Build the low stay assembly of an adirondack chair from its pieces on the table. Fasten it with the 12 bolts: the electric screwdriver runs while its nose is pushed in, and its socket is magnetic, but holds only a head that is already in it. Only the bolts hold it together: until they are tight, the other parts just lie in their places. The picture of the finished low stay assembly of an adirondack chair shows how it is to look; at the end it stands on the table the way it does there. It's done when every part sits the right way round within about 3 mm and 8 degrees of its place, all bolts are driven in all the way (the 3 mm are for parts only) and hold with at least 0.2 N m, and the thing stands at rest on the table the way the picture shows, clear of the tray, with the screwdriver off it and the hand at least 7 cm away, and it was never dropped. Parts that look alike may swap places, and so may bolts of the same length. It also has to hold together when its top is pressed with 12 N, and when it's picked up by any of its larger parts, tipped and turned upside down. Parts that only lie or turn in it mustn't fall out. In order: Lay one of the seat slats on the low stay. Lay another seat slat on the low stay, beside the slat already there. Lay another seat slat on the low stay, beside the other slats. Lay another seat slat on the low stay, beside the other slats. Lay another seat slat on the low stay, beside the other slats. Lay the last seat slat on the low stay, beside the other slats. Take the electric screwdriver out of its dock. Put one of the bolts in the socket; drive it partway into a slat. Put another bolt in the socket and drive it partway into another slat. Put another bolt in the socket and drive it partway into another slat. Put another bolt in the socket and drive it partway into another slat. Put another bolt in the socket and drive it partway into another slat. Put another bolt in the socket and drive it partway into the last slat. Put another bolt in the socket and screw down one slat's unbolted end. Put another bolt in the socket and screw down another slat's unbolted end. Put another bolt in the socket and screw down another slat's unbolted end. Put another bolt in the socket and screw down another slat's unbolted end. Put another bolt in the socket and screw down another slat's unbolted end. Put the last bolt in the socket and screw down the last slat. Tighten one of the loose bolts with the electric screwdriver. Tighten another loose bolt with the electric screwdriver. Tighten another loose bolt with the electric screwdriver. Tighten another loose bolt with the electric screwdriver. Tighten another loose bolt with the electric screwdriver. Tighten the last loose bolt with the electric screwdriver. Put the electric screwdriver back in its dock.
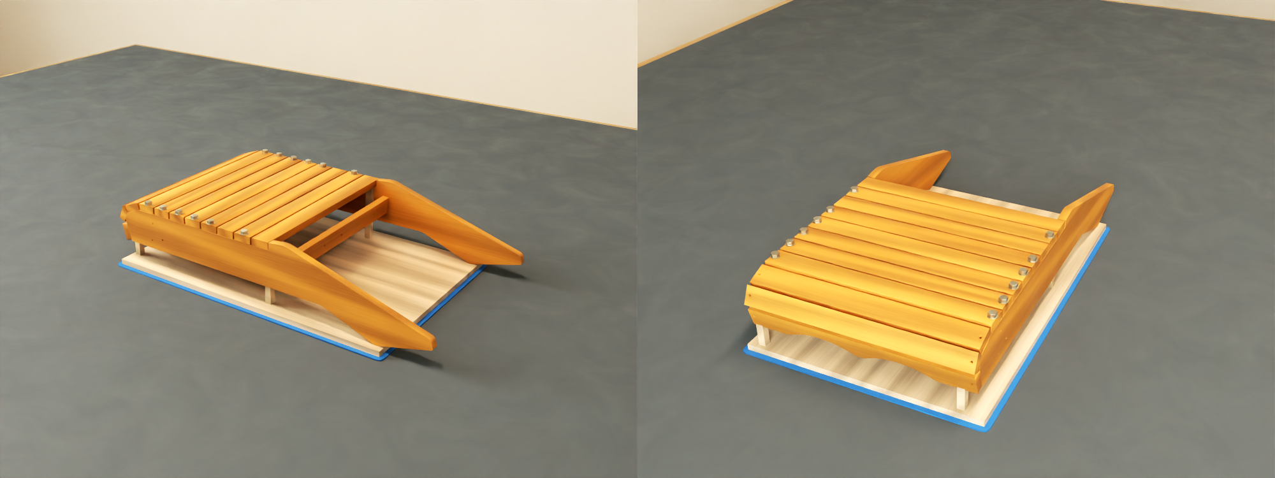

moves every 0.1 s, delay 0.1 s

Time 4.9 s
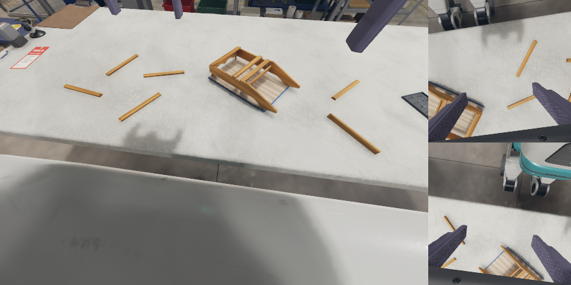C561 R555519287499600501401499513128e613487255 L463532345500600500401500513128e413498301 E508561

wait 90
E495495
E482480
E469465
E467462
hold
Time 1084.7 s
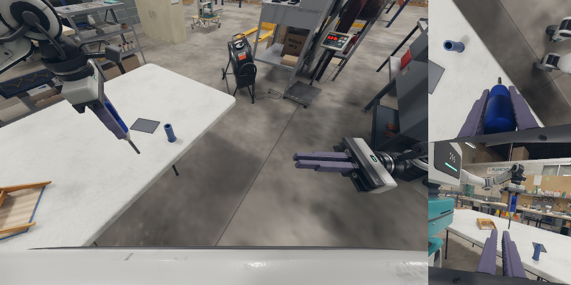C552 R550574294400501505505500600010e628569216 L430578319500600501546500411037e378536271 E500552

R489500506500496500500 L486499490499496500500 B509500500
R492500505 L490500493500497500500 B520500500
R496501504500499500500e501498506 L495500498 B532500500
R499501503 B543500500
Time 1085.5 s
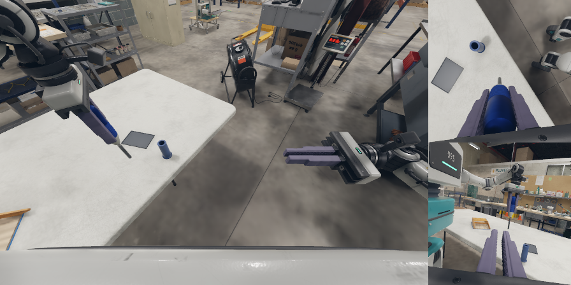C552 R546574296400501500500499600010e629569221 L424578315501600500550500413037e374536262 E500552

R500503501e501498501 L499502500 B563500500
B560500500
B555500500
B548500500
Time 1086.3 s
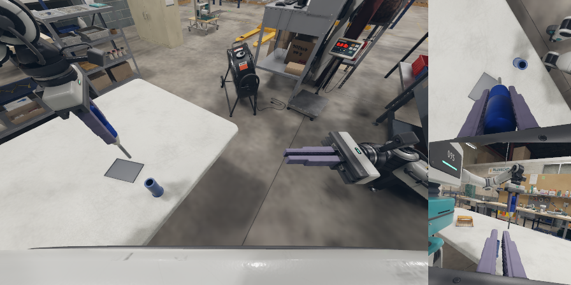C552 R546575296400501500500500600010e629568223 L424579315500600500550500413037e374536263 E500552

R498497499 L498496497501499500500 B502500506
R495497501500499500500 L495496495501498500500 B504500515
R493499504500497500500 L491497493500497500500 B508500525
R489501507500496500500 L487500491499496500500 B512500534
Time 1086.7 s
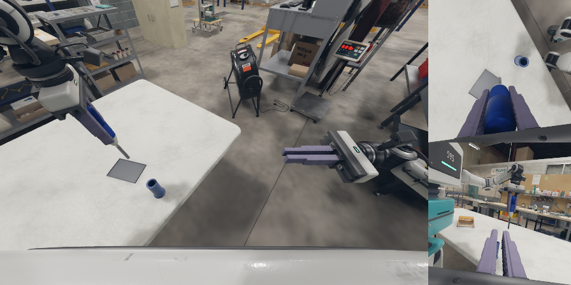C552 R544574297400501499499499600010e629569224 L423578314500600501552501414037e373536265 E500552

R487500506500496500500 L486500489499496500500 B515501543
R489500505500496500500 L486498488500496500500 B518501551
R489500505500496500500 L486498489500496500500 B520501559
R490500505500497500500 L489499491500497500500 B522501565
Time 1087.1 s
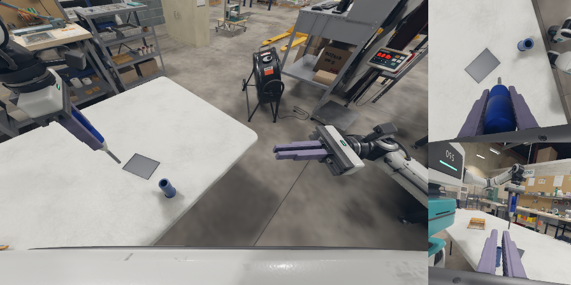C552 R539574300400500492492499600010e627573228 L417578309500600501557500418037e370536259 E500552

R491500505500498499500 L491499491499497500500 B523501570
R492500503500498499500 L492499492499498500500 B524502573
R494500502500498500500e494507507 L493499493500498500500 B525502576
R495500502 L494499495 B526502578
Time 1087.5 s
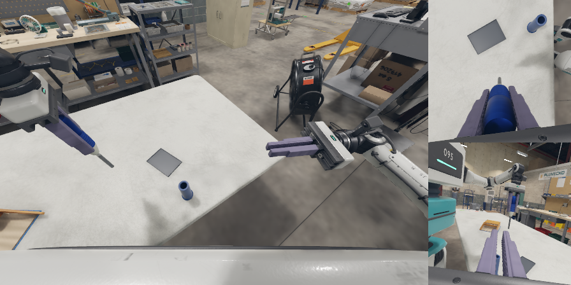C552 R535574301401501488488500599010e624576233 L413578305500600500560500420037e368535254 E500552

R497500502500499500500 L496499496500499500500 B526502578
B525502577
L500499500 B525502575
R501500498500501500500 L502498501 B524501572
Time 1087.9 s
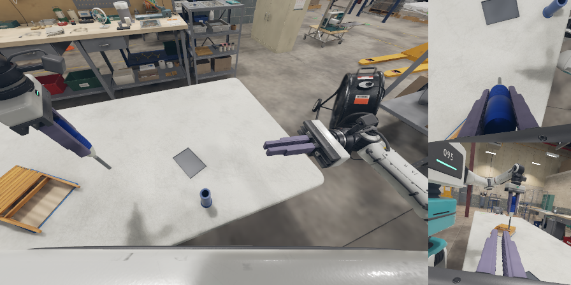C552 R534574302401500486486500599010e623578235 L411578304501600500561500421037e367535251 E500552

R504500498500502500500 L504498503500501500500 B522501567
R506500497500502500500 L506498505500502500500 B520501561
R507499497500503500500 L507499507500502500500 B518501554
R508500497500503500500 L508499508500502501500e504498511 B515501547
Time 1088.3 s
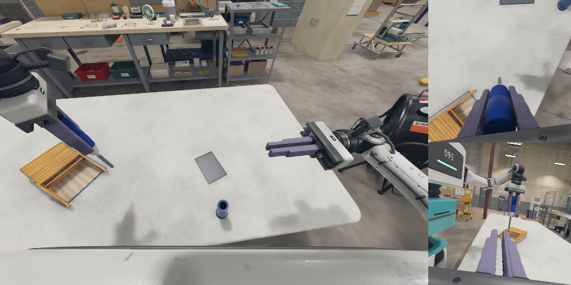C552 R536574301401500489489500599010e623577234 L413578306501600500560500420037e368535253 E500552

R509500496500503500500 L510498509500503501500 B512501538
R510499494500504500500 L512498509500504500500 B510500529
R512500494500504500500 L514499510500504500500 B507500520
R513500494500504500500 L515499511501504500500 B503500510
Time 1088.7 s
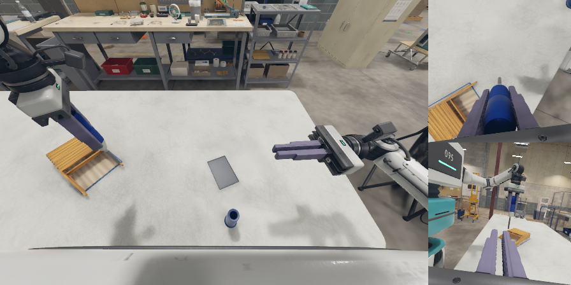C552 R540574299400501494494500600010e626574231 L418578310500600500556500417037e370535257 E500552

R513500493500504500500 L514498511501504500500
R511499494501503500500 L512498509500504500500
R507500496501502500500 L509498506
R503500499500501500500 L505499504
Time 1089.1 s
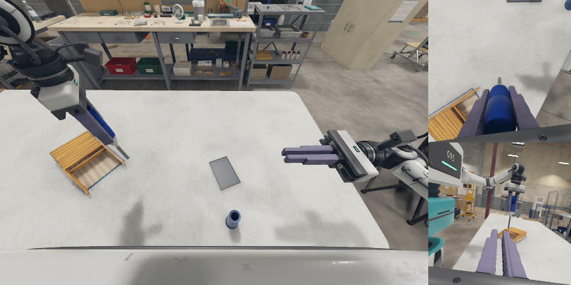C552 R545574297400501500500499600010e629570226 L423578315500600500551500414037e373535264 E500552

R501502499e502496499 L502501501
hold
hold
hold
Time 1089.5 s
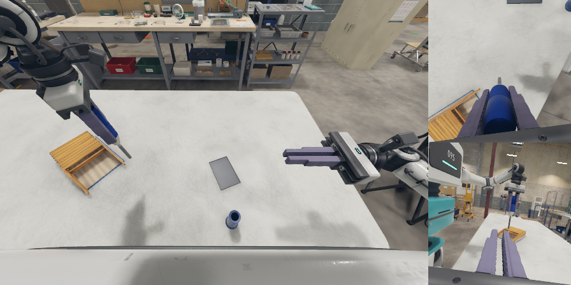C552 R546575296400501500500500600010e630568224 L424579315500600500551500414037e374536265 E500552

L500499500500501500500
hold
L500498500500499500500
hold
hold
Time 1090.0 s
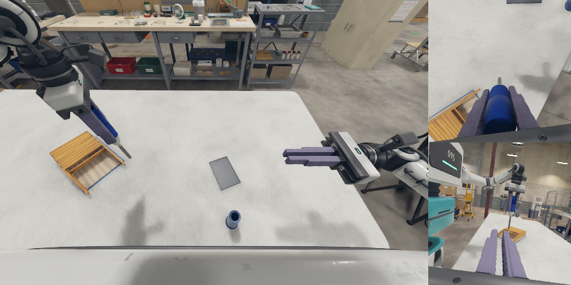C552 R546575296400501500500500600010e630568224 L424579315500600500551500414037e374536265 E500552

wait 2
L501499499
L508498496500498500500
L518498491500494500500e503493505
L530500486500491500500
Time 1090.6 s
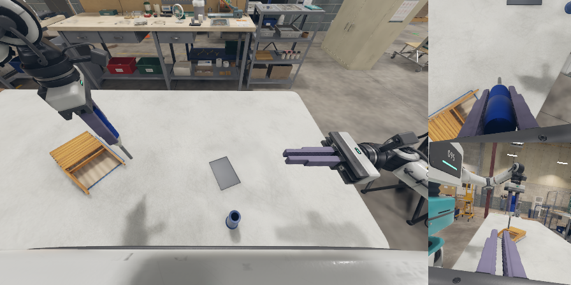C552 R546575296400501500500500600010e630568224 L427579314500600500553500415037e374536265 E500552

L540502481500488500500
L545502478500486500500e514491518
Re500500500 L545502478500485500500
L544501478500485499500
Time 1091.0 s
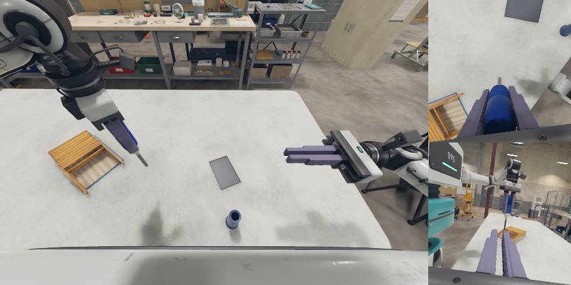C552 R546573296400501500500500600010e630567224 L447579304499600500571501429037e381529274 E500552

L544502478500485499500
L544504478499486499500
L545502479499486499500
L545502479500485499500
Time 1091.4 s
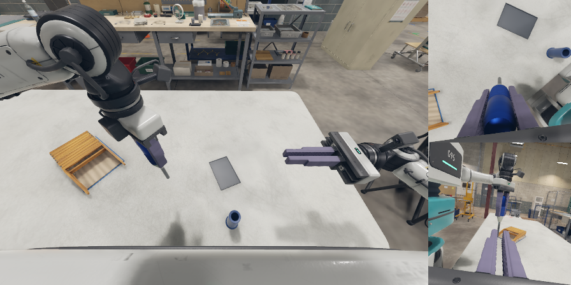C552 R546575296400501500500500600010e630568224 L467581295500600500584500446037e393529286 E500552

L545502479500485500500
L545502478500485500500
L545502478500485499500
L544503478500486499500
